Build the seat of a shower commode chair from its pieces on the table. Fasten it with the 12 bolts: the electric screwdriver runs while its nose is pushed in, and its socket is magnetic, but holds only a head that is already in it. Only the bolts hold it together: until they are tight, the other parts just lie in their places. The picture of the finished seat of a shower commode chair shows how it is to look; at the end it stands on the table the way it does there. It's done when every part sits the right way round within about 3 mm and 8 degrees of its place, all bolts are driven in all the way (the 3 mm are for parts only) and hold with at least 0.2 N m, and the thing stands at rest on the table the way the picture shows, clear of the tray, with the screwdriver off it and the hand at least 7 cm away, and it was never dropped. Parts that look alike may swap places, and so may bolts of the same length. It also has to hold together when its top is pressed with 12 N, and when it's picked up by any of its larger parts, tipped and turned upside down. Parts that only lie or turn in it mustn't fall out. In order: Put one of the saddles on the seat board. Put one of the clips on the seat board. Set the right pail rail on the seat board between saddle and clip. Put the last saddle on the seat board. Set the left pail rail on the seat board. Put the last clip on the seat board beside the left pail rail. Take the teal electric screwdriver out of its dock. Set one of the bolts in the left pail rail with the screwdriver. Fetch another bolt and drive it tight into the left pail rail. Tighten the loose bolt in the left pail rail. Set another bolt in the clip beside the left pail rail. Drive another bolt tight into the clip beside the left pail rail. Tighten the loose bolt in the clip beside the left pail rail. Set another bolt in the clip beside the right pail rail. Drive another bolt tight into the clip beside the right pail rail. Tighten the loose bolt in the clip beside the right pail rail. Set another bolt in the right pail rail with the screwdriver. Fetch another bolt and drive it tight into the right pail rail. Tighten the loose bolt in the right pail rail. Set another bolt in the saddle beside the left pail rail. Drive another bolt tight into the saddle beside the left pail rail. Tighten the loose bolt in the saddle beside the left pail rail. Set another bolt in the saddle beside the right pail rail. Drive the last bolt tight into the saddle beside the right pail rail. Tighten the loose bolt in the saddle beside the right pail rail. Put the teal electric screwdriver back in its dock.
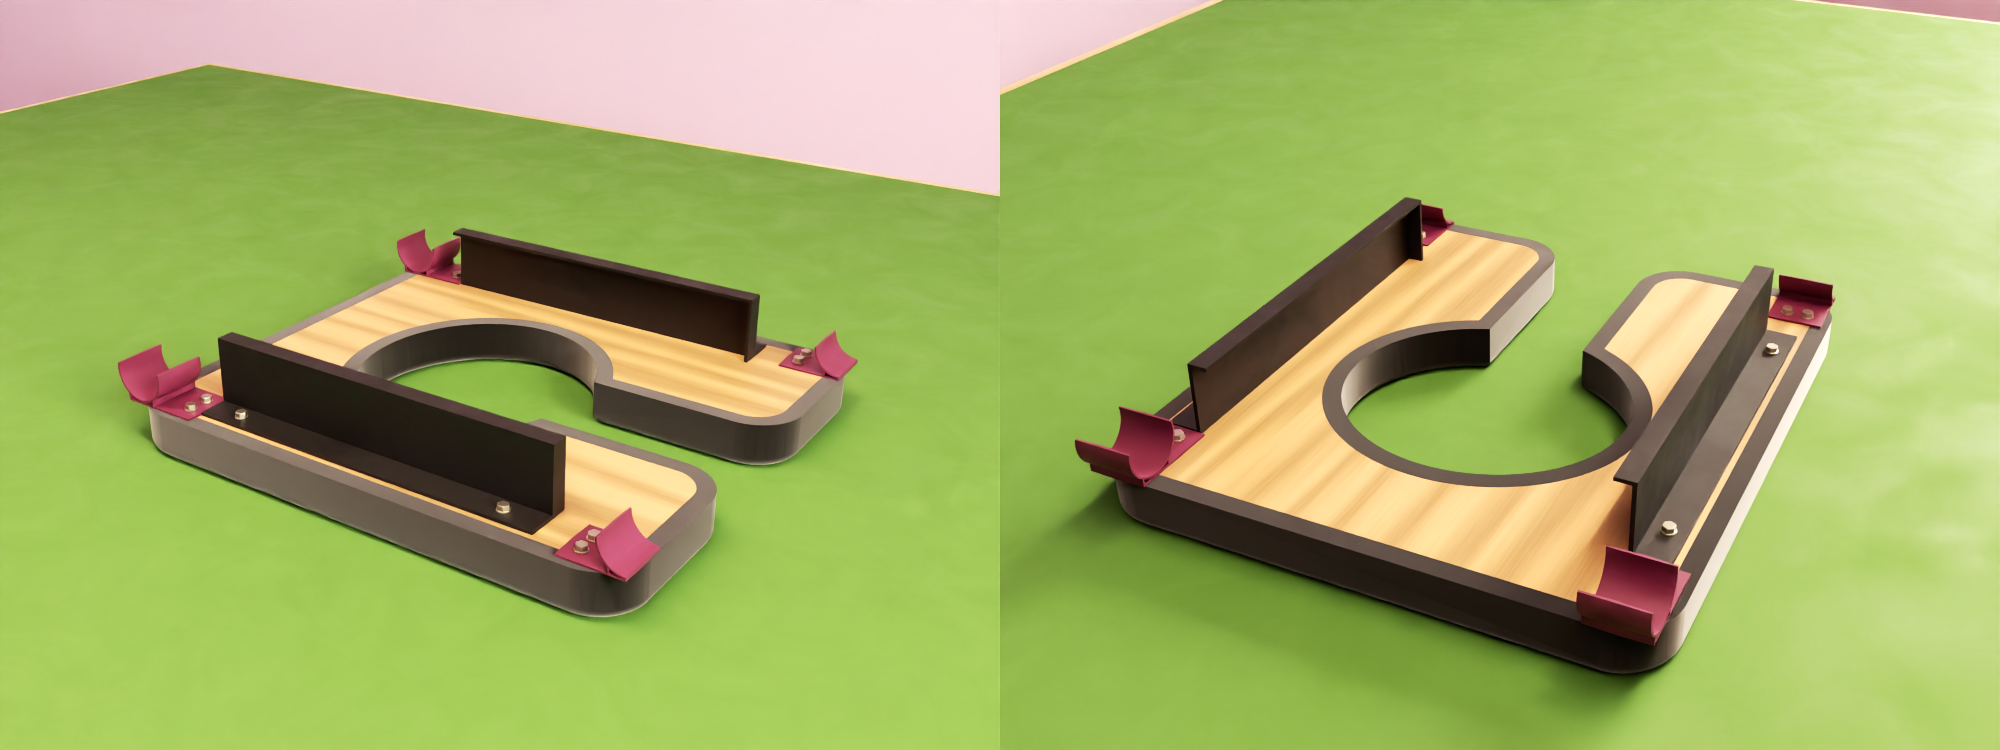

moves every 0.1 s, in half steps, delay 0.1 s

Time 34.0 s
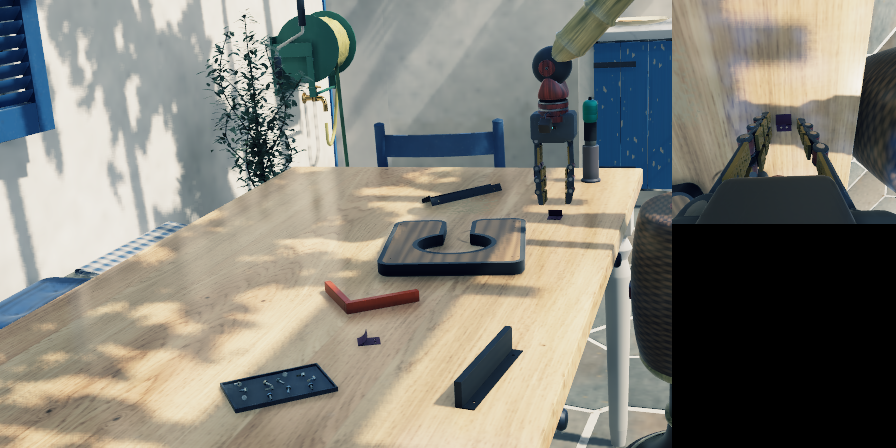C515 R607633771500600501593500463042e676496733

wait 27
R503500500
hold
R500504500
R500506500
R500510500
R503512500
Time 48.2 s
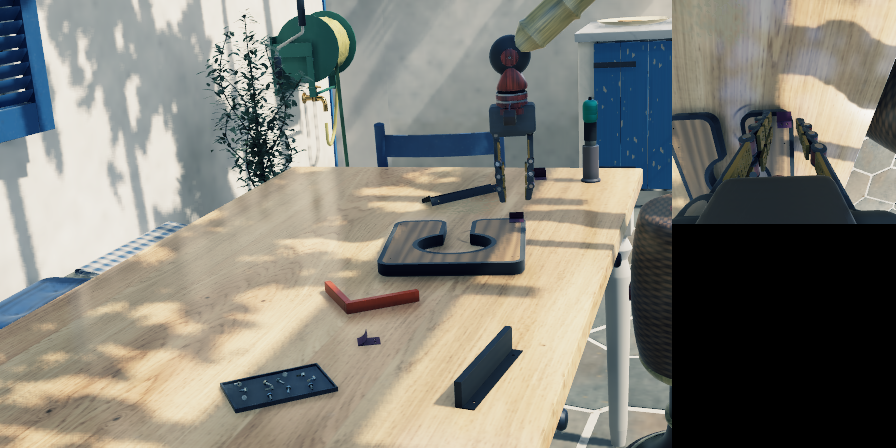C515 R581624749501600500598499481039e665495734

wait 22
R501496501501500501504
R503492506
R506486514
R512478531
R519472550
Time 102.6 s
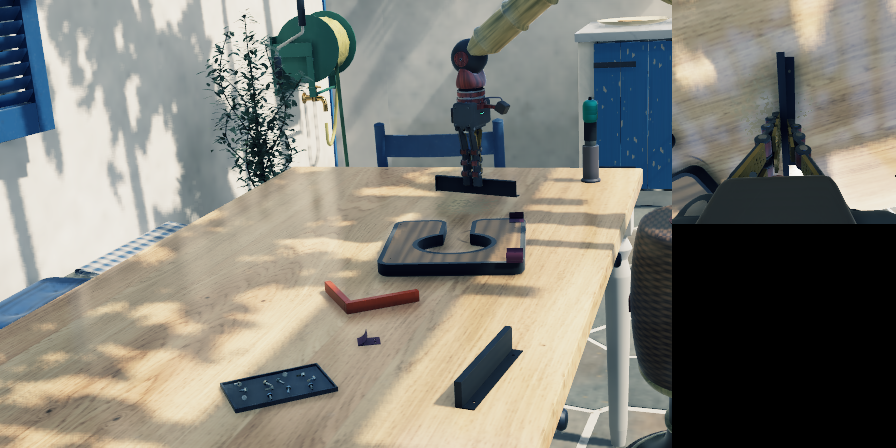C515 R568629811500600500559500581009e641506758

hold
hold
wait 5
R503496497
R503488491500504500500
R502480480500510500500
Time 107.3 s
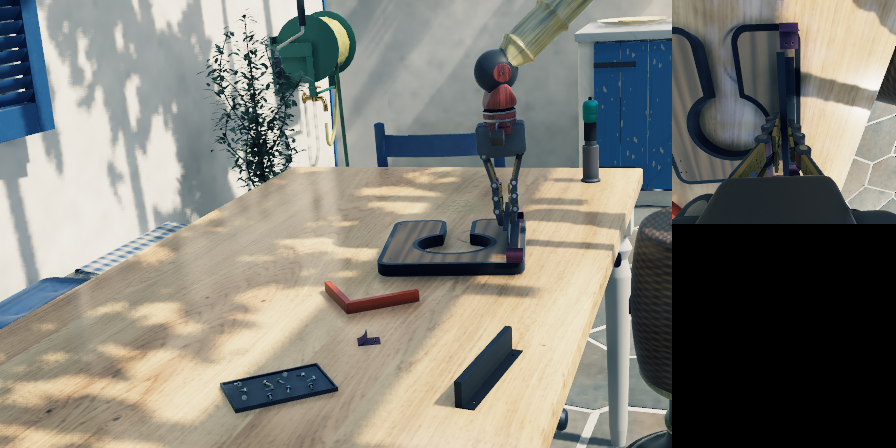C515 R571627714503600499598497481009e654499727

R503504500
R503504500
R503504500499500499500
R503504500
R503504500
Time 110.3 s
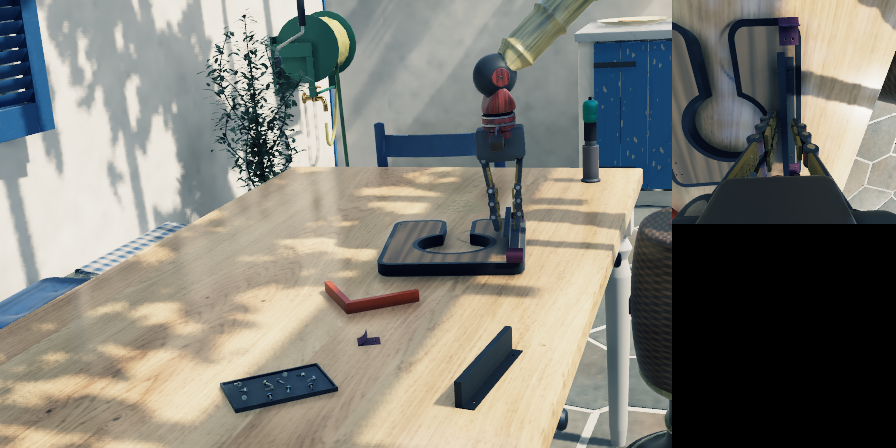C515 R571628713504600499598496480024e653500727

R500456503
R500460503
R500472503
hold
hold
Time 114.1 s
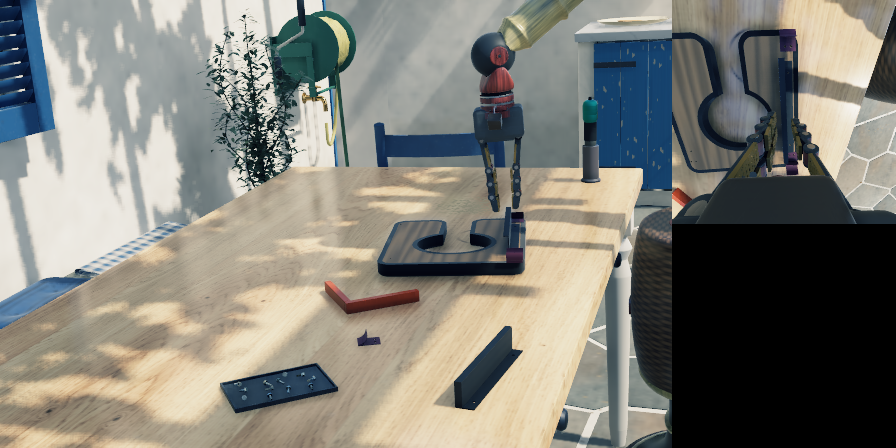C515 R570618713504600499598496480024e657497728

R501484501
R503486500
R503490500
hold
R501496501
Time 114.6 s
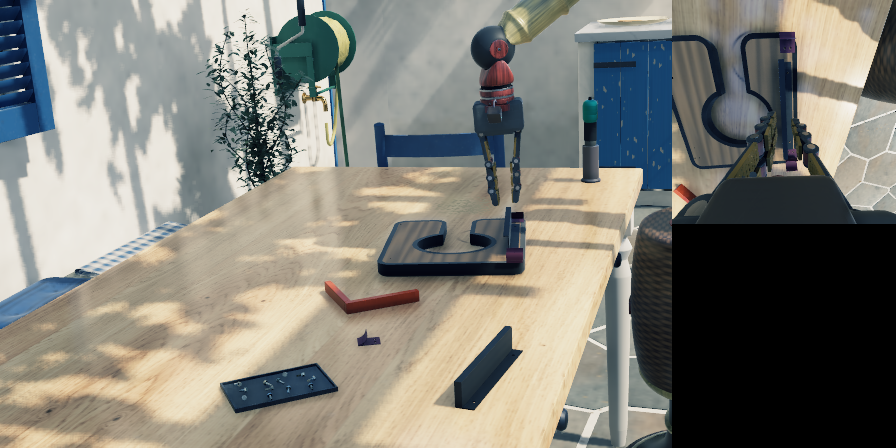C515 R570616713504600499598496480024e658497728

hold
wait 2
B500503500
B500508500
B500515500
B500522500
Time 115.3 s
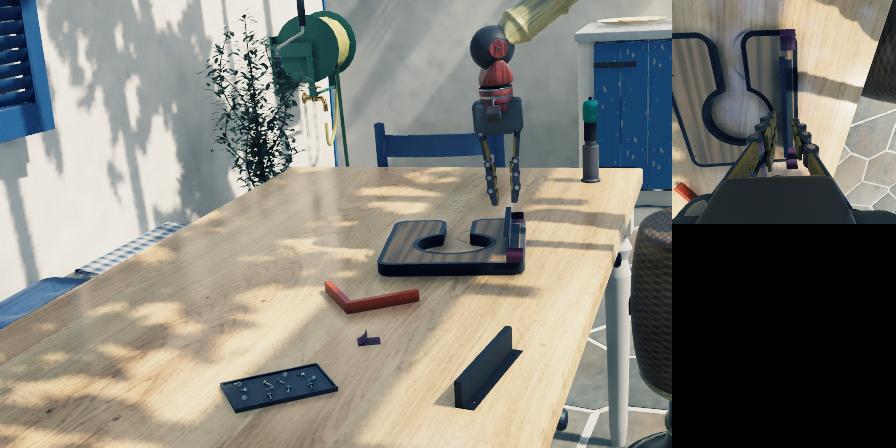C515 R569616712504600499598496480024e658497726

B500529500
B500535500
B499541500
B499546501
B500552501
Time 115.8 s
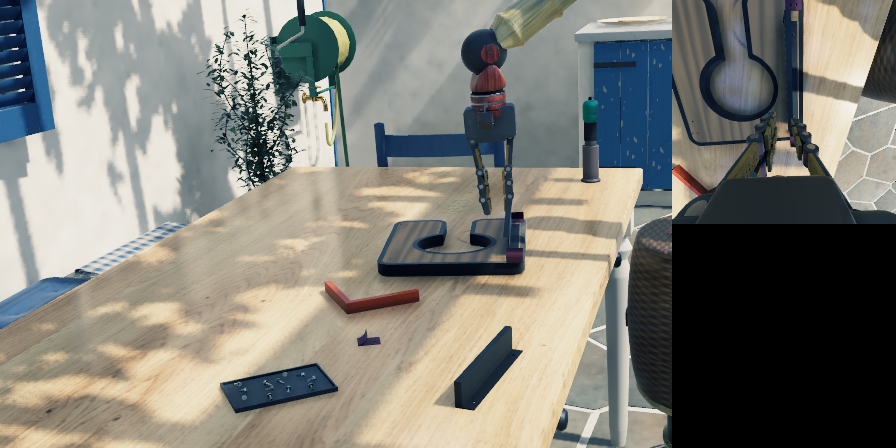C515 R563616695504600499598496480024e652497711

B500556500
B499560500
B499563501
B500566501
B500567500
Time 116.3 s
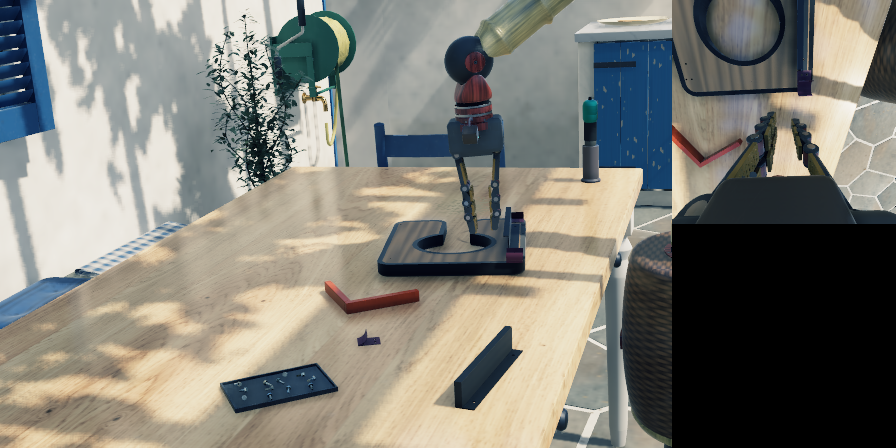C515 R551616662504600499598496481024e638497677

B499568500
B499569500
B500568501
B500567501
B499565500
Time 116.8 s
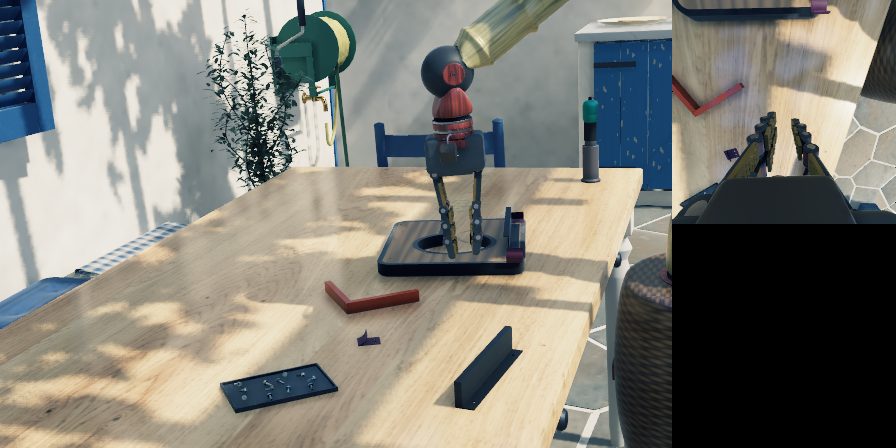C515 R539616631504600499598496481024e628497650

B499562500
B500558501
B500555501
B499550500
B499545500
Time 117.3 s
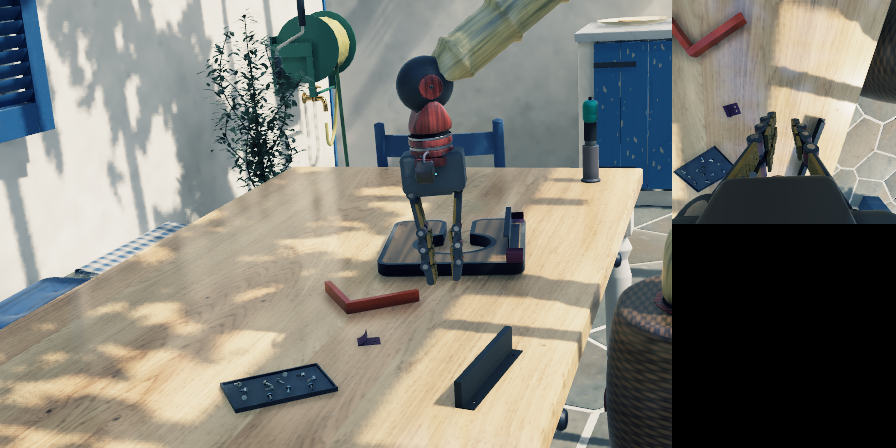C515 R528616602504600499598496481024e617497620

B500539500
B500534500
B500527500
B500520500
B500513500
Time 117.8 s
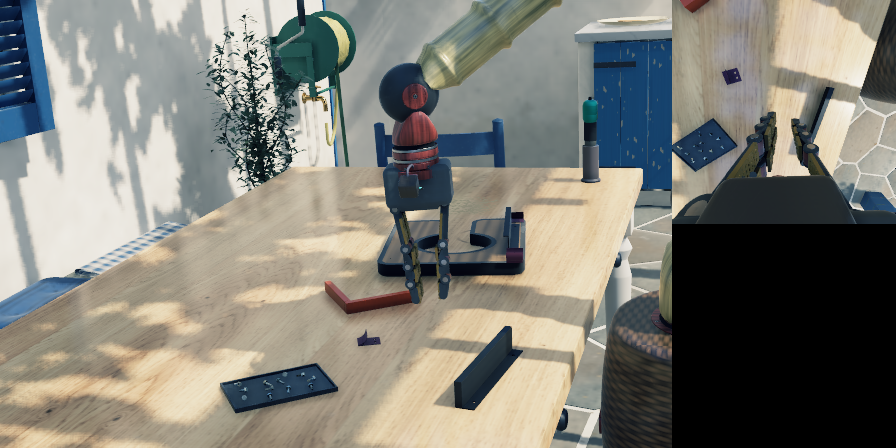C515 R521616584504600499598495481024e609497599

hold
hold
hold
hold
hold
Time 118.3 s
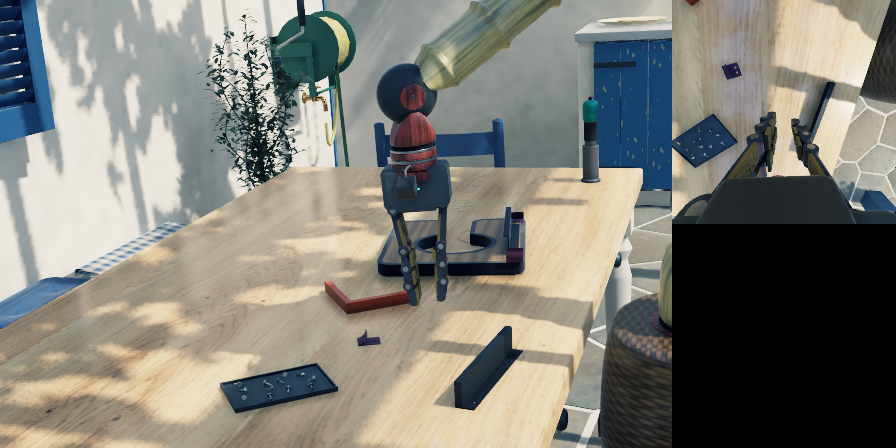C515 R521615583504600499598496481024e609497598

hold
hold
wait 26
R501496501500500500518
R500494503500494500500
R499490504499486501500
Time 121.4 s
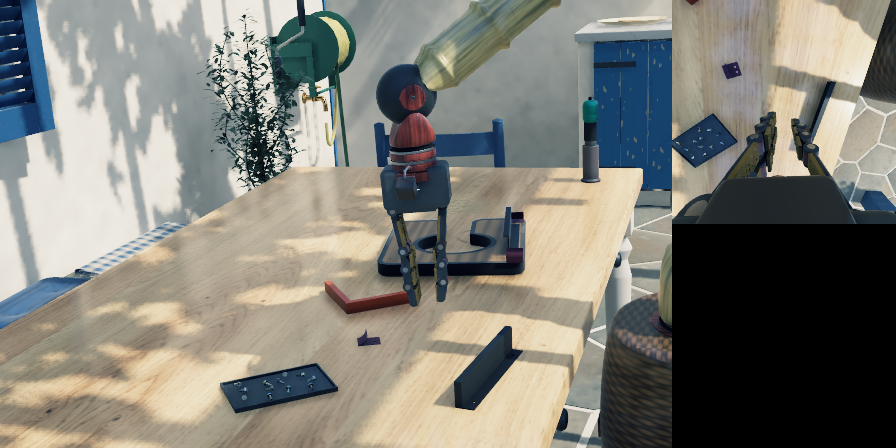C515 R521616583504600499598495481024e609497598

R495488512499474501500
R489486517499462501500
R481488523499450501500
R474490531499442501500
R470498535499438501500
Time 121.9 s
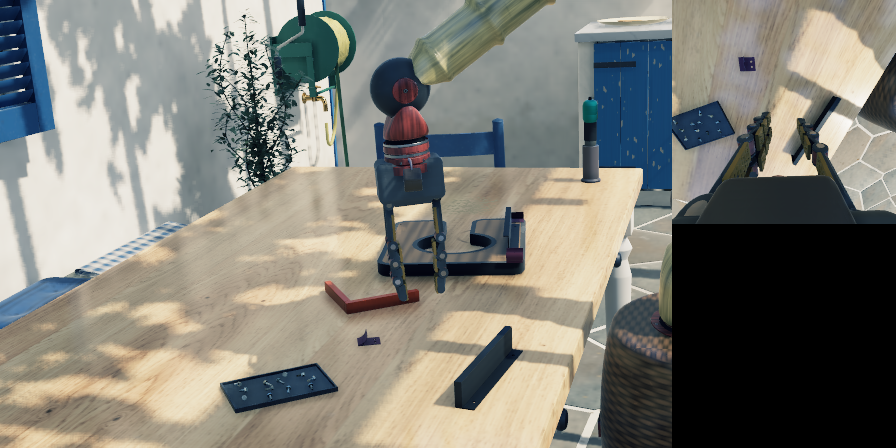C515 R518613586504600499600497509042e608496598

R469502539499436504500
R465508541499434504500
R466512542500434503500
R465516544500436503500
R469518545500436503500
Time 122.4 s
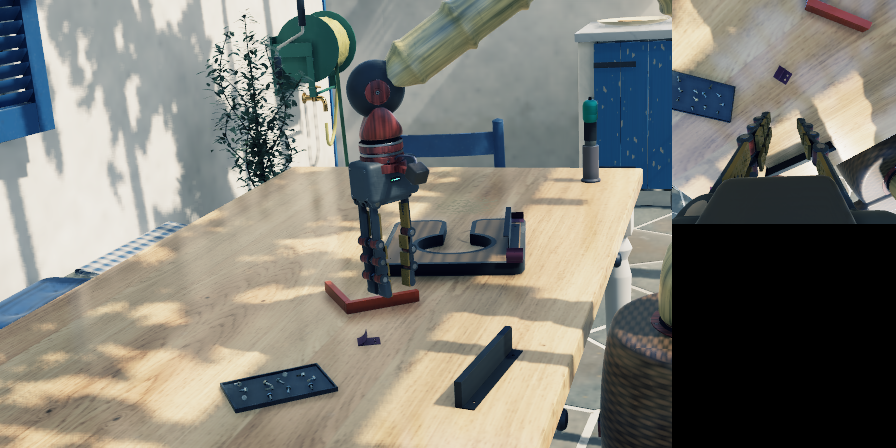C515 R507616597502600499574499568042e598499601

R470520543500434503500
R472522539500434503500
R472526536500438503500
R476532532502440504500
R482536525502450504500
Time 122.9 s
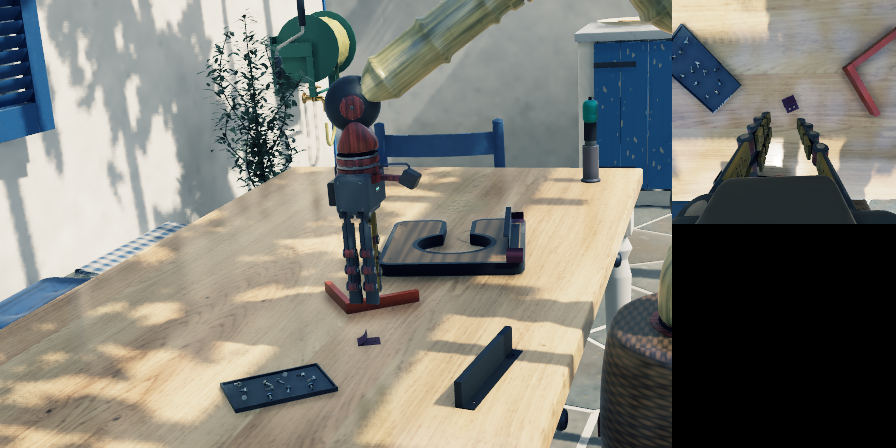C515 R499622607501600499529501596042e591502603

R491534516501462501500
R496530510501476501500
R499528504501488501500
R501522501
R504512501
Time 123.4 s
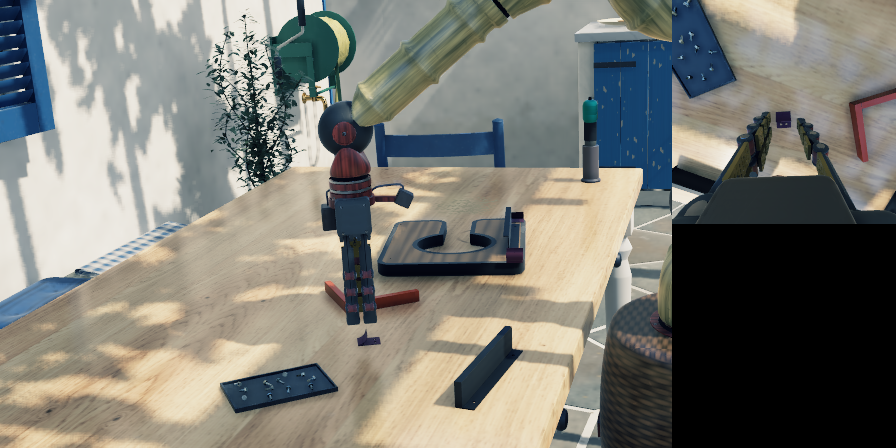C515 R496631611500600500498500600042e584505604

R503504503499500501500
hold
hold
hold
hold
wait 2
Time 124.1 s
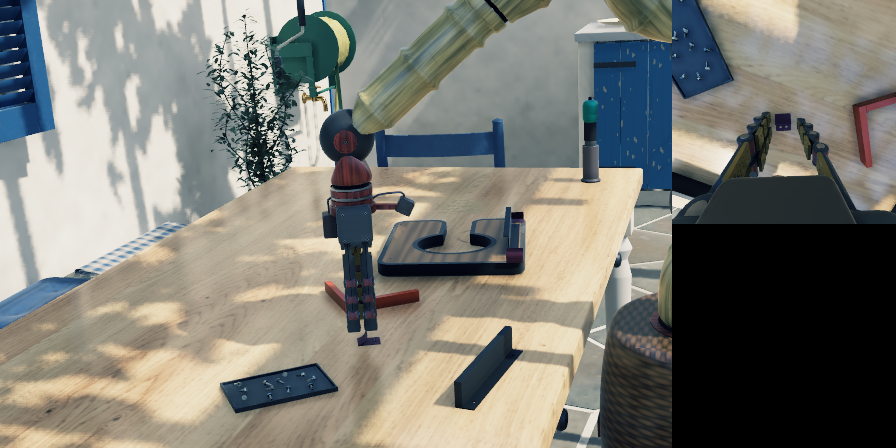C515 R496633611500600500498500600042e584506605

hold
hold
hold
hold
hold
hold
hold
hold
R503496500
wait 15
R501498501
R503502500
R501504499
R501506499
R500510500
R501514501
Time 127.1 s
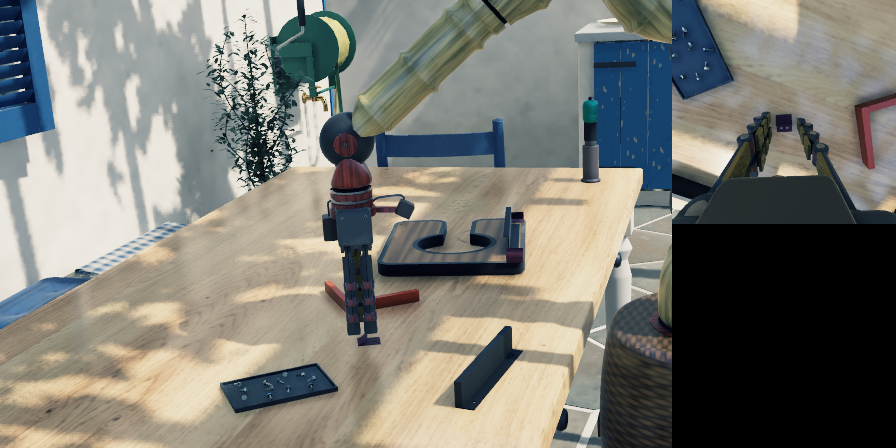C515 R496635610500600500498500600042e583507605

R501516501
R501516501
R503512500
R503508500
hold
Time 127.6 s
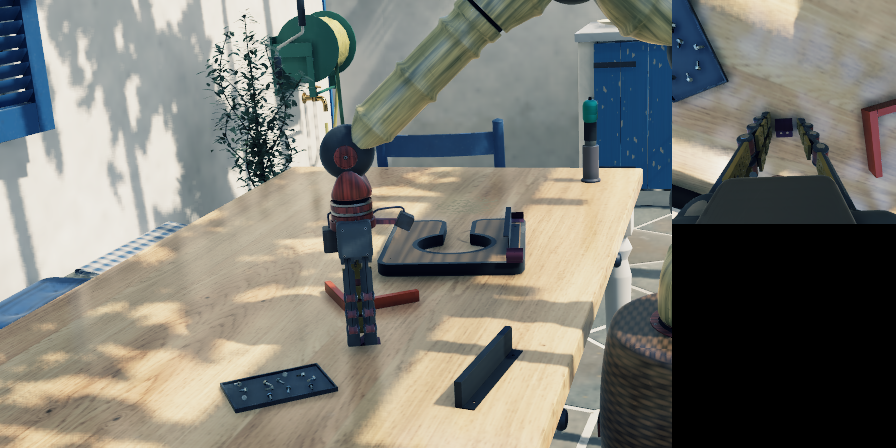C515 R496640610500600500498500600042e581508605

hold
R501496501500498500460
R501496501500498500460
R503496500500500500460
hold
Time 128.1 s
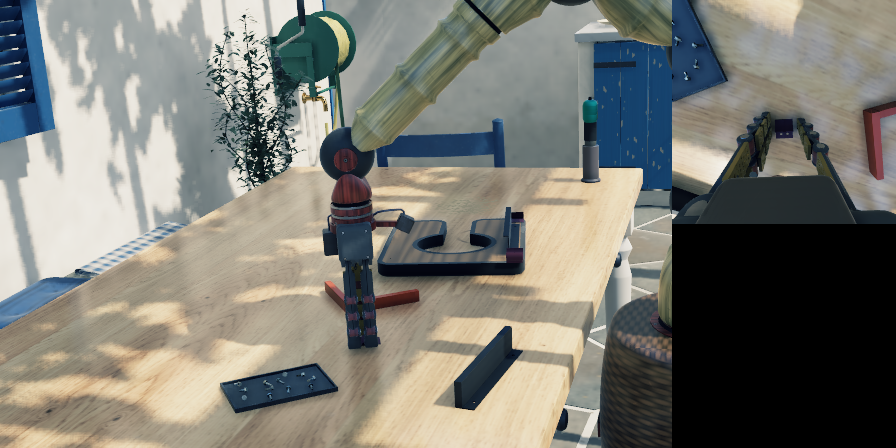C515 R496640610500600500497500600042e580509605

hold
R501496501500500500466
hold
hold
hold
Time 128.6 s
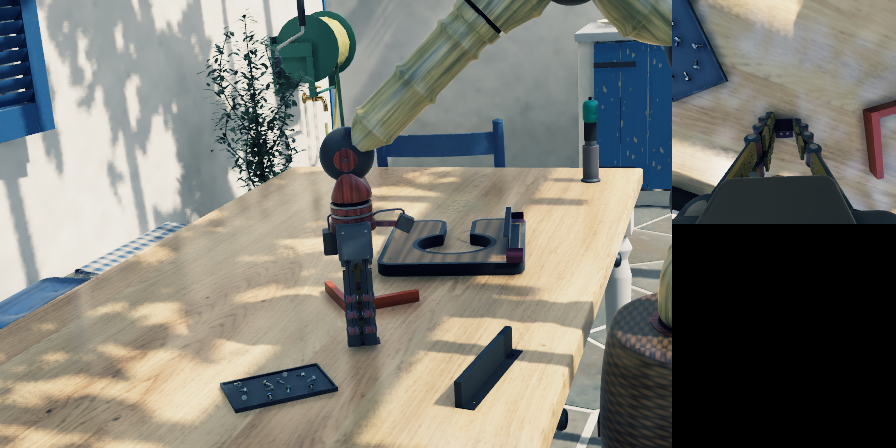C515 R496640610500600500498500600028e580509605

hold
R504492501
R504480501
R503468500
R501466501
